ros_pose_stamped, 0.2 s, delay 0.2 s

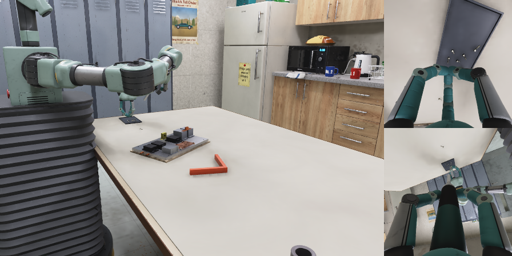R 491 -106 251, 3 84 -54, -63 44 64, 26, tips 0 -22 145, 22 12 146, -12 9 145. L 473 223 44, 0 0 -100, 72 70 0, 0, tips 0 8 142, 5 -3 141, -5 -3 140. Base. Camera -10 -1335 421, 48 83 -27, 87 -50 1
right_pose: {position: {x: 0.4910, y: -0.1064, z: 0.2509}, orientation: {x: -0.285, y: 0.831, z: 0.446, w: 0.172}}
right_gripper: {position: 0.0260}
right_thumb: {thumb_x: 0.0000, thumb_y: -0.0222, thumb_z: 0.1451}
right_index: {index_x: 0.0222, index_y: 0.0124, index_z: 0.1457}
right_middle: {middle_x: -0.0123, middle_y: 0.0093, middle_z: 0.1449}
left_pose: {position: {x: 0.4726, y: 0.2231, z: 0.0444}, orientation: {x: 0.389, y: 0.921, z: 0.000, w: 0.000}}
left_gripper: {position: 0.0000}
left_thumb: {thumb_x: 0.0000, thumb_y: 0.0076, thumb_z: 0.1415}
left_index: {index_x: 0.0055, index_y: -0.0025, index_z: 0.1406}
left_middle: {middle_x: -0.0055, middle_y: -0.0026, middle_z: 0.1405}
base: {forward: 0.0000, left: 0.0000, turn_left: 0.000}

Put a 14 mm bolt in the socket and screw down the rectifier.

right_pose: {position: {x: 0.4908, y: -0.1064, z: 0.2517}, orientation: {x: -0.285, y: 0.831, z: 0.445, w: 0.172}}
right_gripper: {position: 0.0109}
right_thumb: {thumb_x: 0.0005, thumb_y: 0.0078, thumb_z: 0.1271}
right_index: {index_x: -0.0148, index_y: -0.0106, index_z: 0.1177}
right_middle: {middle_x: 0.0168, middle_y: -0.0106, middle_z: 0.1199}
left_pose: {position: {x: 0.4731, y: 0.2218, z: 0.0387}, orientation: {x: 0.439, y: 0.898, z: 0.000, w: -0.001}}
left_gripper: {position: 0.0015}
left_thumb: {thumb_x: 0.0000, thumb_y: -0.0035, thumb_z: 0.1353}
left_index: {index_x: -0.0105, index_y: 0.0055, index_z: 0.1307}
left_middle: {middle_x: 0.0094, middle_y: 0.0054, middle_z: 0.1302}
base: {forward: 0.0000, left: 0.0002, turn_left: 0.000}
